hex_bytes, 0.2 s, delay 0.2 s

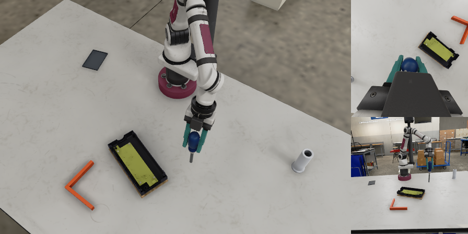R 51 859 480, -16 95 -26, -91 -4 40, 35. Camera 1086, 0 83 56, 100 0 0

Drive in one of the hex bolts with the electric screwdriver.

9539AE8CE77D83FA16FF2
